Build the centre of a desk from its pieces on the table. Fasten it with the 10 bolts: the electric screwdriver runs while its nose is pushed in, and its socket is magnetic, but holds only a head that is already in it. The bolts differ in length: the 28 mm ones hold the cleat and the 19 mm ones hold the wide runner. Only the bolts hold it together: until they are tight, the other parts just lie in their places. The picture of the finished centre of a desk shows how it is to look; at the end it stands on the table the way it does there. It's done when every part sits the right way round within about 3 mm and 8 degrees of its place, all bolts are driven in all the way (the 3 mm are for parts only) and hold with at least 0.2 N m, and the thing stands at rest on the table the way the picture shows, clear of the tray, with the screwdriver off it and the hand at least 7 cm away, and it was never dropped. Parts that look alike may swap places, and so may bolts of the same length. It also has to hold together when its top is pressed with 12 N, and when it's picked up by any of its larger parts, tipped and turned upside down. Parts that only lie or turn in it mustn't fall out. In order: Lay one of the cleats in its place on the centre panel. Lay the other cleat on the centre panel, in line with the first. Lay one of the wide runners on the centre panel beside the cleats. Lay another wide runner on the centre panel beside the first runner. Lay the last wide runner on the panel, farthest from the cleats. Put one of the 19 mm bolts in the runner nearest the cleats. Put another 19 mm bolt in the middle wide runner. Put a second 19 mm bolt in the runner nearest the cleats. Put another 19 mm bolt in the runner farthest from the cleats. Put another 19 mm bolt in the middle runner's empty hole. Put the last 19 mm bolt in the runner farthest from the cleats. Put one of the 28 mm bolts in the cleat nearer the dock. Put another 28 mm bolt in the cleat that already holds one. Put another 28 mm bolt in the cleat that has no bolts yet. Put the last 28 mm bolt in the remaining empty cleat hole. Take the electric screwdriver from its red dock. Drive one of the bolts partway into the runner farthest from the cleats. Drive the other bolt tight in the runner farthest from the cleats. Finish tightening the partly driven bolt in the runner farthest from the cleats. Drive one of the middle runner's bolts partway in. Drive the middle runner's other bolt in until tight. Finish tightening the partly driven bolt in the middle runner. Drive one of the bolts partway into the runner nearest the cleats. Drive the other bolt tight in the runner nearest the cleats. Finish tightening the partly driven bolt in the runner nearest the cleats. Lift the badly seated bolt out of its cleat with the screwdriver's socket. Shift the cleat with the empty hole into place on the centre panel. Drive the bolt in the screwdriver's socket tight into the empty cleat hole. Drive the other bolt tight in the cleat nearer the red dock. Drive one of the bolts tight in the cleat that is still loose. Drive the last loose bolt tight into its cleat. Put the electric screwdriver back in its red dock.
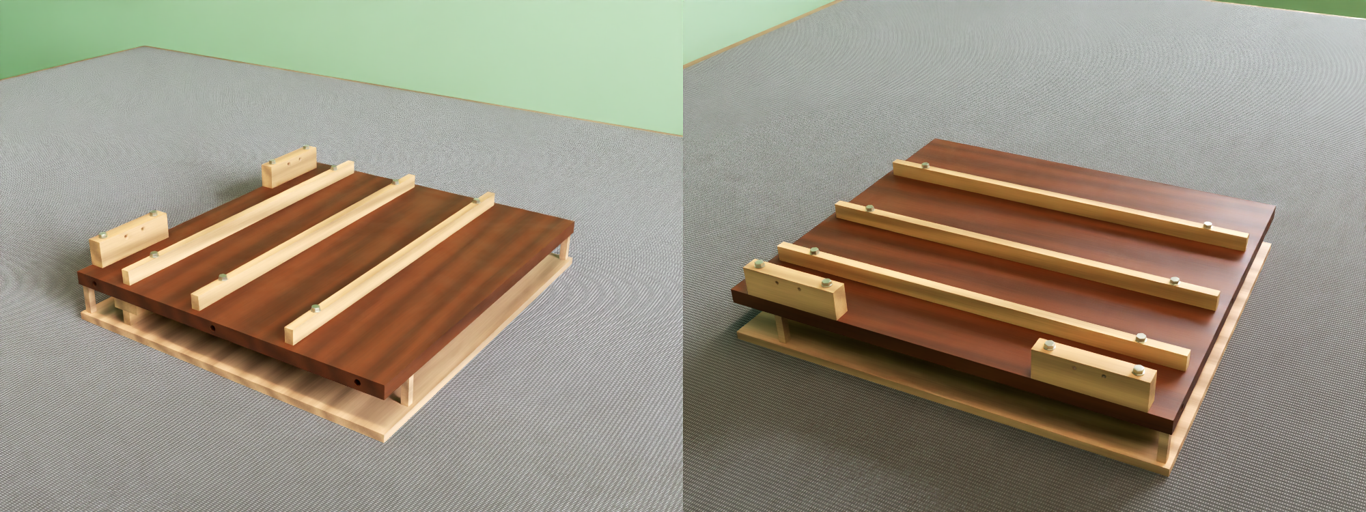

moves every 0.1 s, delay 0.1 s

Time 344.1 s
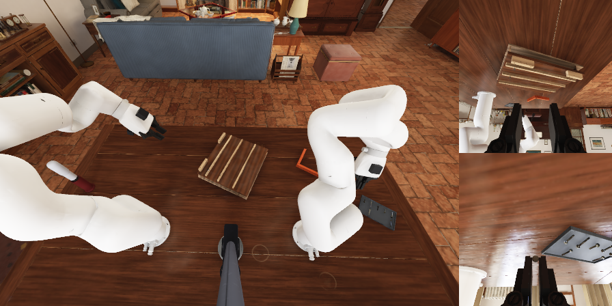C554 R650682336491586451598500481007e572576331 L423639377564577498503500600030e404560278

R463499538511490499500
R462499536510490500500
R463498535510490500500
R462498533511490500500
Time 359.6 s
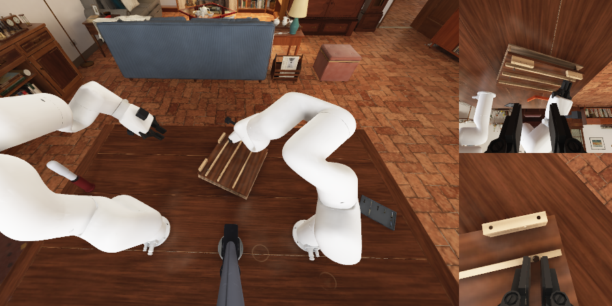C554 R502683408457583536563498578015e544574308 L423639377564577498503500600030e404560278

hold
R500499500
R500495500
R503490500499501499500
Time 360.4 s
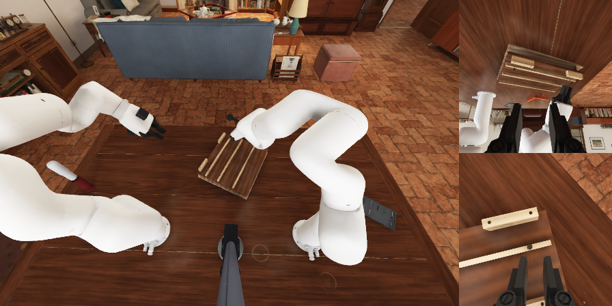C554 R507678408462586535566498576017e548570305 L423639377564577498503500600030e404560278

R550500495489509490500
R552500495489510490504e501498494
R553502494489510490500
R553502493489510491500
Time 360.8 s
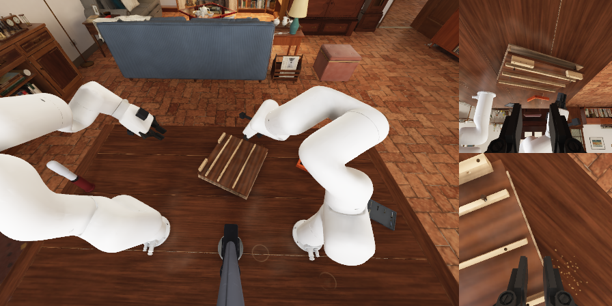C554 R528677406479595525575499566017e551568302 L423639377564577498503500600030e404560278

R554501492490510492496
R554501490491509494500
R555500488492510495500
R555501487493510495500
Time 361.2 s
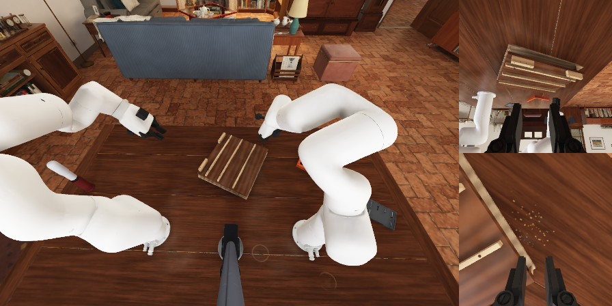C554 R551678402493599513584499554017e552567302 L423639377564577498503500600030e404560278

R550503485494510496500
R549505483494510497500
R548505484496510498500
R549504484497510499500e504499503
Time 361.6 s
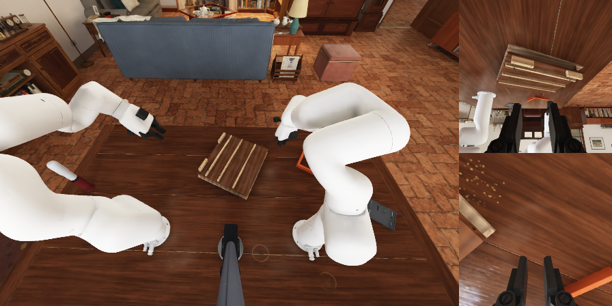C554 R574679396500600504591499541018e555566303 L423639377564577498503500600030e404560278

R548501484499510499500
R546499482499510499500
R546500480499510500500
R547501478500510500500
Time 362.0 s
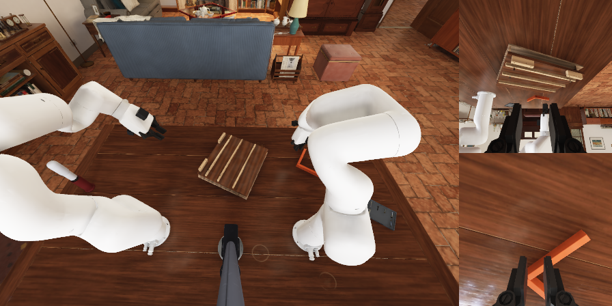C554 R595680388501600501596498526018e558565304 L423639377564577498503500600030e404560278

R546501475500510500500
R546501473500511500500
R544501475500511500500
R540502475499510500500
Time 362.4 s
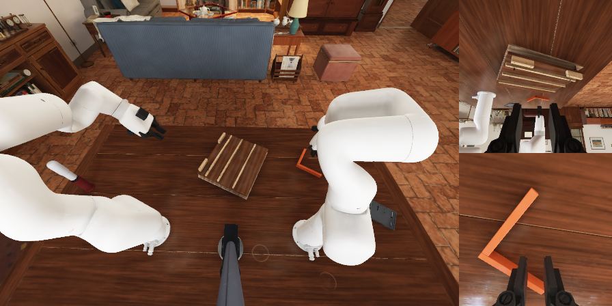C554 R616680378501600501599499511018e563564304 L423639377564577498503500600030e404560278

R541502472498510499500e511499505
R541501470496510500500
R542500468494511501500
R543501467491511501500
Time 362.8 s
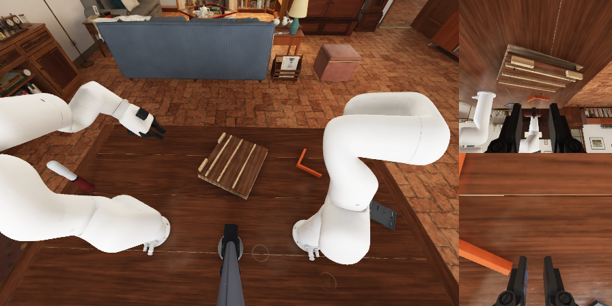C554 R633681366501600498600499495018e568563306 L423639377564577498503500600030e404560278

R542502466489511502500
R540502466487511502500
R538501465485511503500
R535500466482511505500
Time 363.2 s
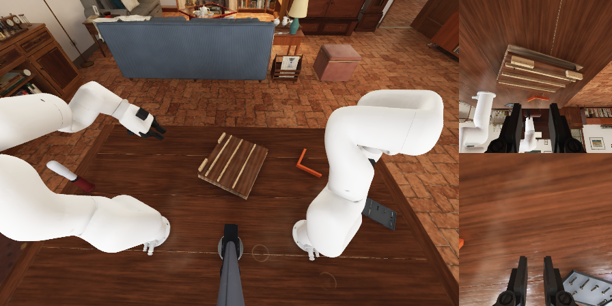C554 R652681350496598482598500478018e574566317 L423639377564577498503500600030e404560278

R536499462480511507500
R535501461478511509500
R536501458475512511500
R531503461476511512500
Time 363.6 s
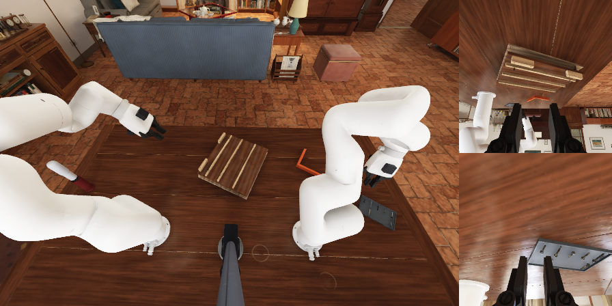C554 R667681335482588456593501463018e586579336 L423639377564577498503500600030e404560278

R526507466480510510500
R520510474485507507500
R510512485491504504500
R504509495496501501500
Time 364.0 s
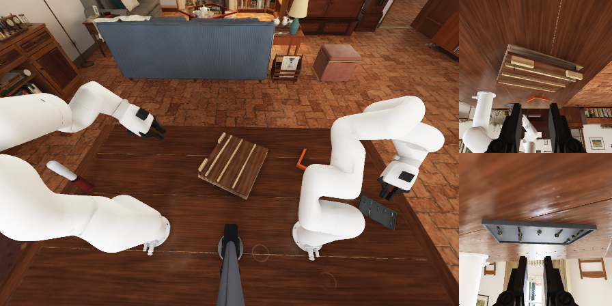C554 R678684320462567436586501450018e607598345 L423639377564577498503500600030e404560278

hold
hold
R501499500
hold
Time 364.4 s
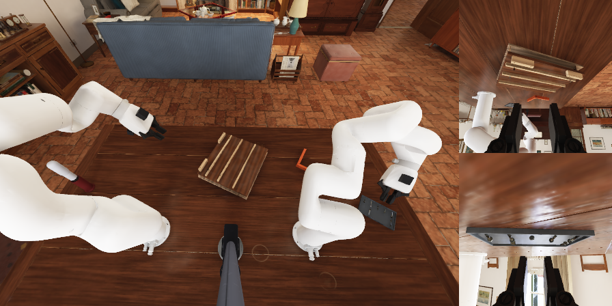C554 R679687319461564434586500449018e609601346 L423639377564577498503500600030e404560278

hold
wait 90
R500500499
R498502497
R496506495
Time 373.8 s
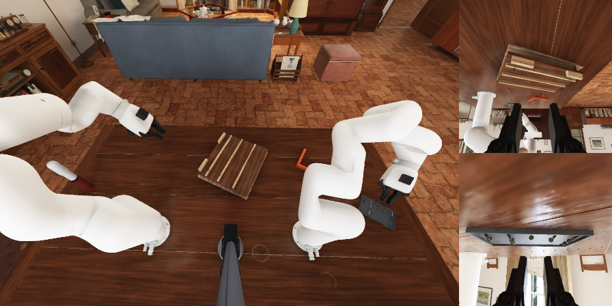C554 R679687318461565434586500449018e609601346 L423639377564577498503500600030e404560278

R493510491500499500500
R492512489
R494510491500499500500
R497506496
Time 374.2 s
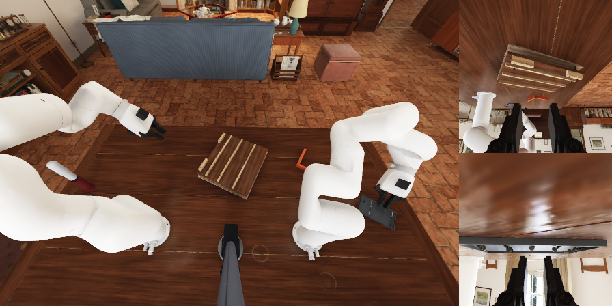C554 R677691314461564434586500449018e607601347 L423639377564577498503500600030e404560278

hold
R500501499
hold
R500500500
hold
R499501500
R498502501
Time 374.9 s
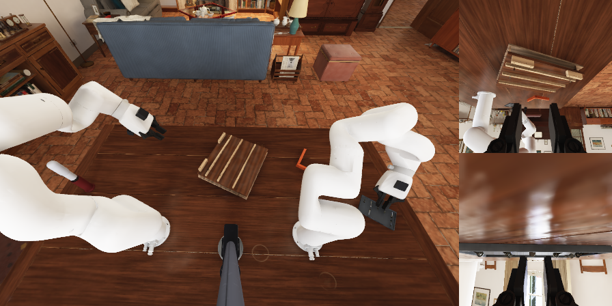C554 R676692314462564434587500450018e607601347 L423639377564577498503500600030e404560278

R498502501
hold
hold
hold
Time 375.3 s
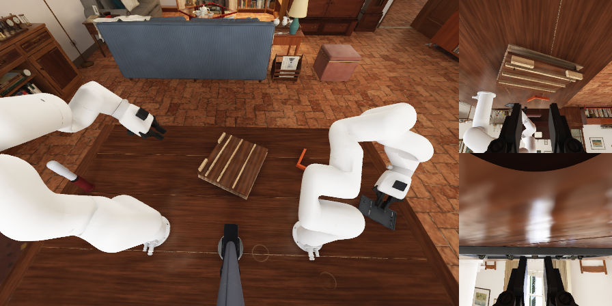C554 R675693314462564434587500450018e606601347 L423639377564577498503500600030e404560278

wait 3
R500501500
R500502500
hold
R500501500
R500501500
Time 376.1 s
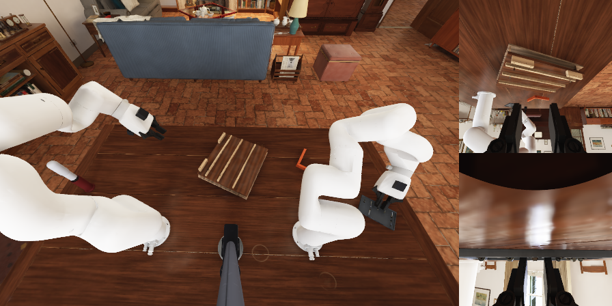C554 R675694314462565434587500450018e606601347 L423639377564577498503500600030e404560278

R499502500
R499502500500500500491
hold
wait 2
R500501500500500500497
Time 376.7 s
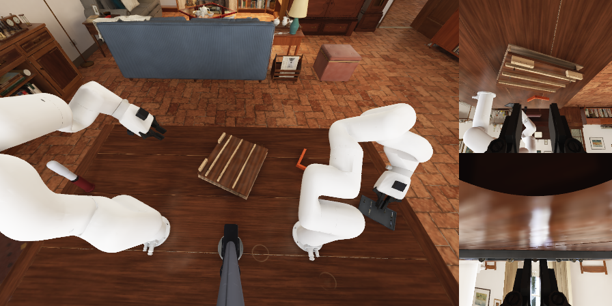C554 R675694314462565434587500450007e606602347 L423639377564577498503500600030e404560278

hold
hold
hold
hold
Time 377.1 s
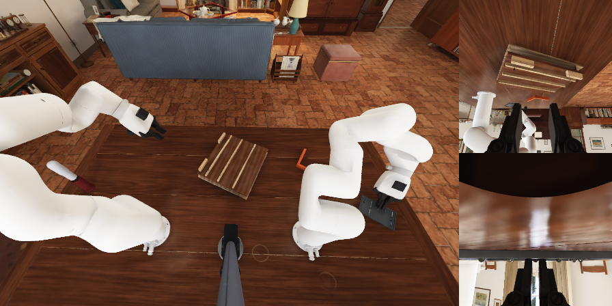C554 R675694314462564434587500450006e606602347 L423639377564577498503500600030e404560278

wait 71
R500500500
R500495501
R499486502501499500500
R499475504502497499500
R497467507504495498500
R493462514507491498500
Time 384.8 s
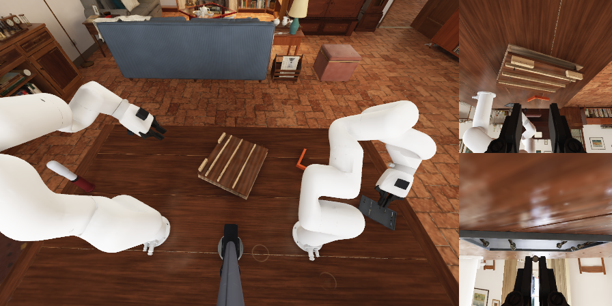C554 R675688315463566434588500452006e604598346 L423639377564577498503500600030e404560278

R491459520509488497500
R489459525511485496500
R488456528513483496500
R487456528514482496500
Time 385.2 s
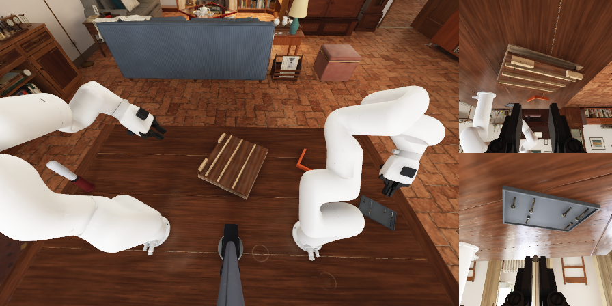C554 R671671323478576439595501468006e590582338 L423639377564577498503500600030e404560278

R486459528515481497500
R484459530516479498500
R480462532517478500500
R476466534517477502500
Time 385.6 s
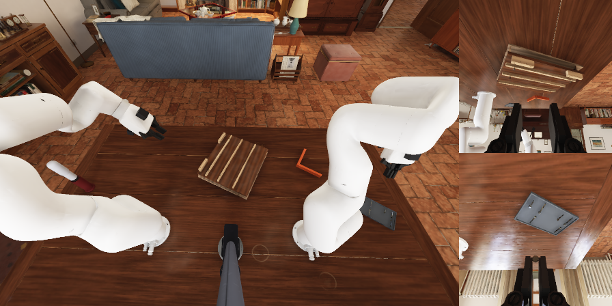C554 R665652336498589455600500497006e577565315 L423639377564577498503500600030e404560278

R473468534517477504500
R471468535517476504500
R469469534516475505500
R468469533514474506500
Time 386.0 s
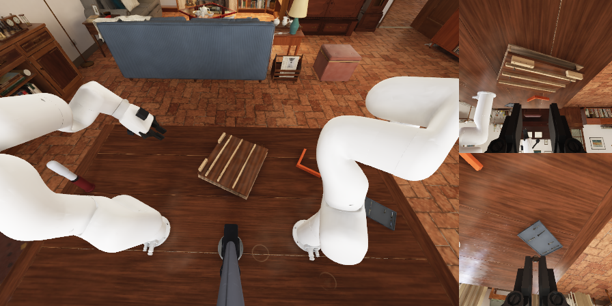C554 R654638350506598480595500531006e563563302 L423639377564577498503500600030e404560278

R467470531511474506500
R462470531508473505500e491500485
R458471530505471504500
R461474523503472502500
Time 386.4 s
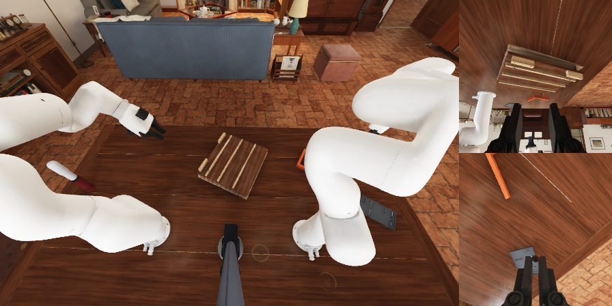C554 R639626364502600499575499566006e556564296 L423639377564577498503500600030e404560278

R460476521501472501500e496500488
R455478523500470501500
R454483522500470501500
R451484520500470500500e499499489
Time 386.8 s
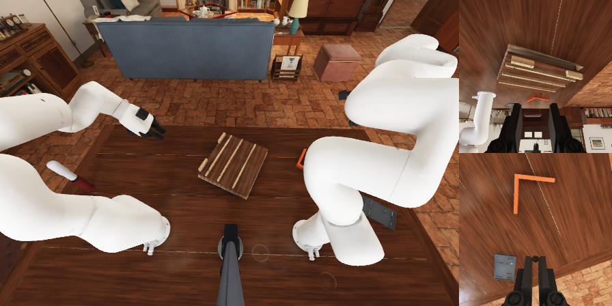C554 R621616373500600502540499592006e554564291 L423639377564577498503500600030e404560278

R448486517500469500500
R450491512500469501500
R450496508500469501500e498501488
R446498505500469500500
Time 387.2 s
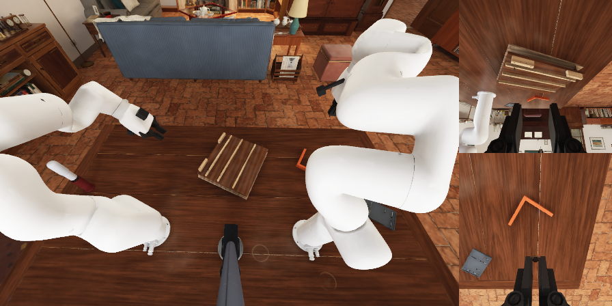C554 R600610380499600502495498600006e553564286 L423639377564577498503500600030e404560278

R446501502500469500500e497501485
R447503499500469500500
R451507496499470501500
R448510494499470501500e500501485
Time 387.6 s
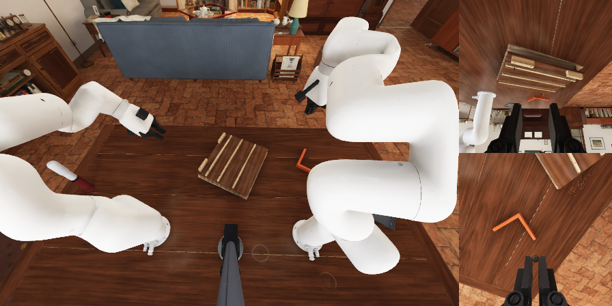C554 R577610381499600501450498586006e551565279 L423639377564577498503500600030e404560278

R448514492499470501500
R448516489498470501500e504500487
R451518486496471502500
R456520484493472503500
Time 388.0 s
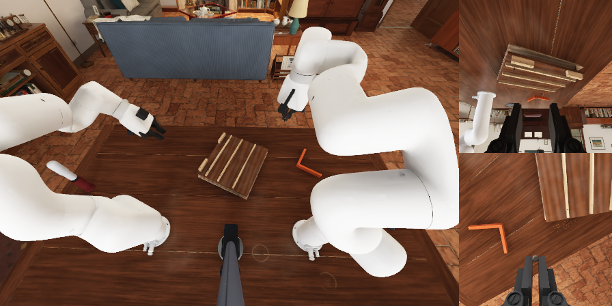C554 R554616378498600498416499555006e552566273 L423639377564577498503500600030e404560278

R457522482491472503500
R460523480489473503500e517492511
R461526477488473502500
R462530474487474501500
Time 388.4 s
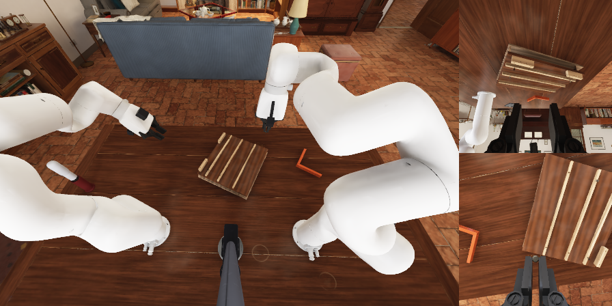C554 R535625370497599485401500516006e556563275 L423639377564577498503500600030e404560278

R464532473487476500500
R469534474487477499500e511497532
R470534475489477498500
R471535476490479497500
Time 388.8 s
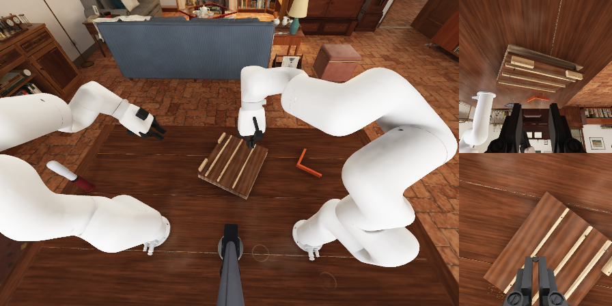C554 R520639359507594465402499478006e563561287 L423639377564577498503500600030e404560278

R476539477490481496500
R480540478491483496500
R484538481493486497500e468519498
R488537485495490498500
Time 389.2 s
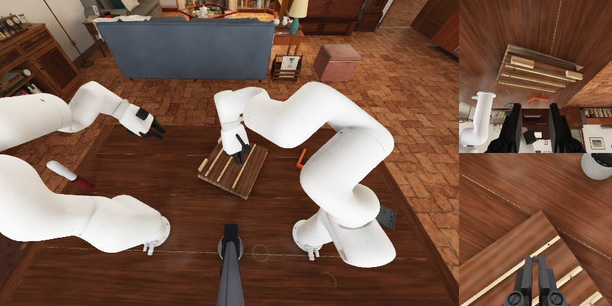C554 R509655348524587457413499450006e546568289 L423639377564577498503500600030e404560278

R492534489497493499500
R496530494498495499500
R497528496498497499500
R498525499499499500500
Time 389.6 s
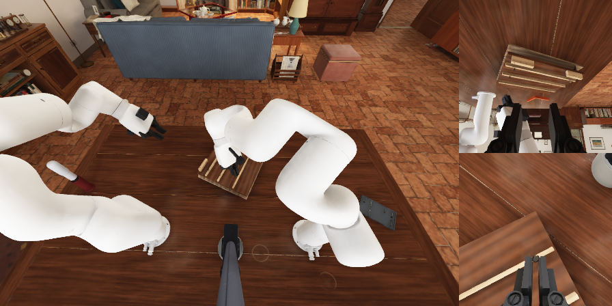C554 R506670343532583455420498440006e536575289 L423639377564577498503500600030e404560278

R500521500e490509499
R500514500
R500507500
hold
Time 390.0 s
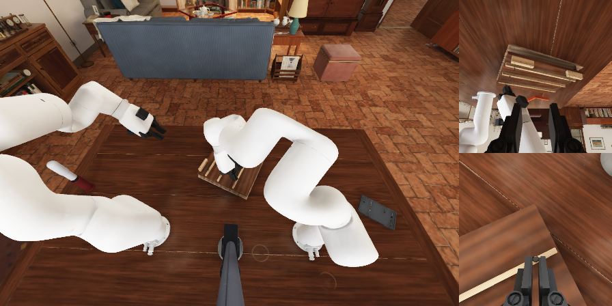C554 R505679343533583454421498439006e532579289 L423639377564577498503500600030e404560278

R500501500
hold
hold
hold
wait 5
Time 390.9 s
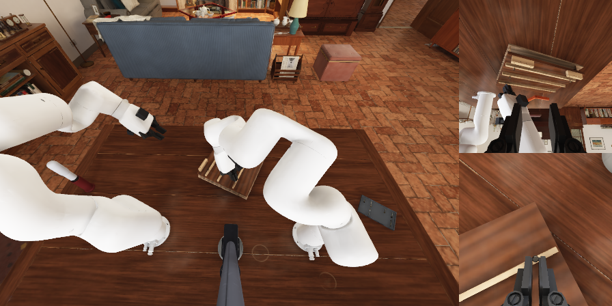C554 R505679343533583455421498439006e532579290 L423639377564577498503500600030e404560278

R499501501
hold
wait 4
Re505495505
hold
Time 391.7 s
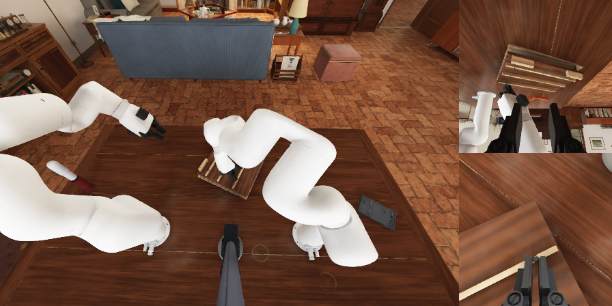C554 R505680343533583455421498439006e531579290 L423639377564577498503500600030e404560278

hold
hold
hold
R500501500
R499501500
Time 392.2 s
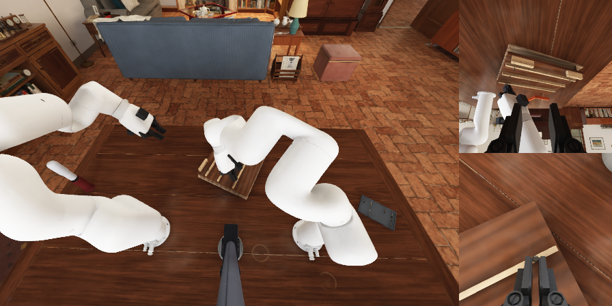C554 R505680343533583455421498439006e533578291 L423639377564577498503500600030e404560278

R499501500
R499501500
hold
hold
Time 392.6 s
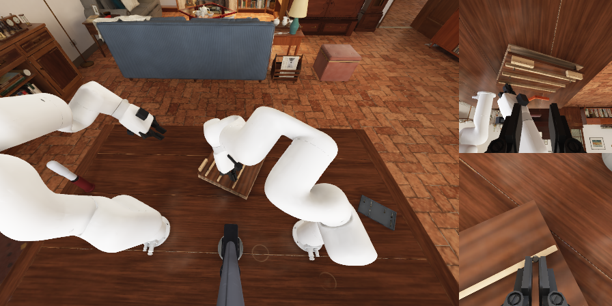C554 R505680343533583455421498439006e532579291 L423639377564577498503500600030e404560278

hold
Re505496505
hold
hold
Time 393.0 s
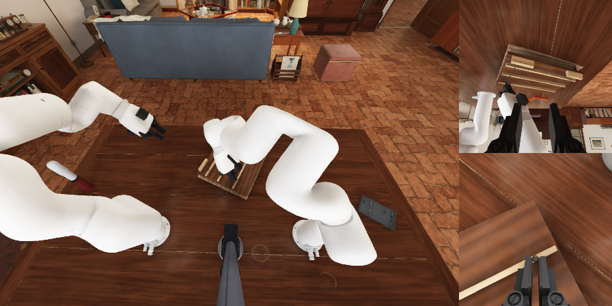C554 R505680343533583454421498439006e533578292 L423639377564577498503500600030e404560278

hold
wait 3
R500501500
hold
R500502500
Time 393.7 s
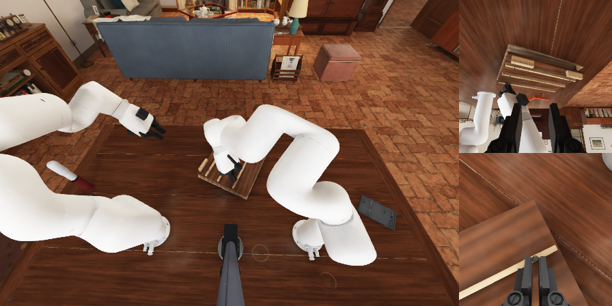C554 R505680343533583455421498439006e534578292 L423639377564577498503500600030e404560278

R500502500
R500502500
R500502500
hold
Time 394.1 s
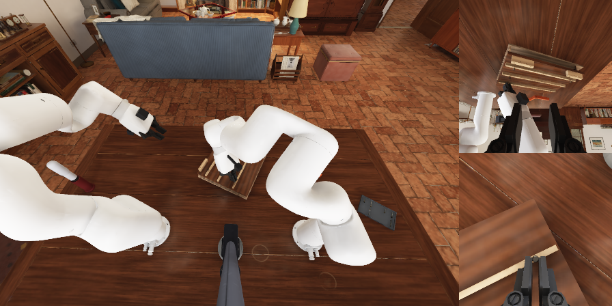C554 R505681343533583455421498439006e533578293 L423639377564577498503500600030e404560278

R500501500
R500501500
R500502500
R500501500
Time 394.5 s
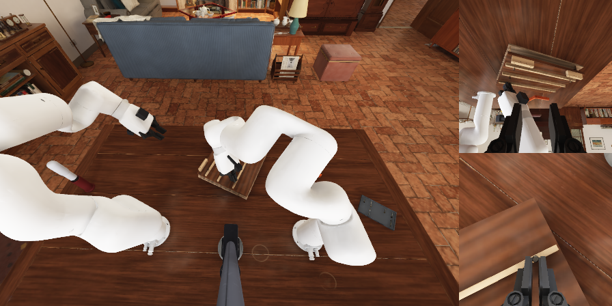C554 R505682343533583455421498439006e533578293 L423639377564577498503500600030e404560278

hold
hold
Re522486523
hold
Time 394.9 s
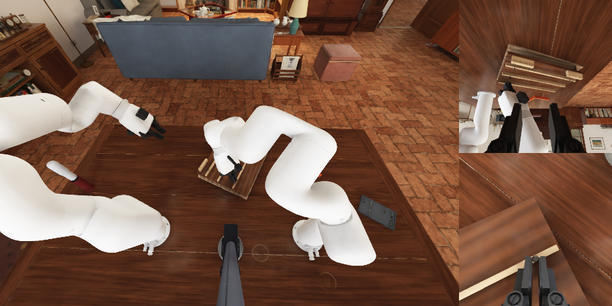C554 R505682343533583455421498439006e533578293 L423639377564577498503500600030e404560278

hold
hold
hold
hold
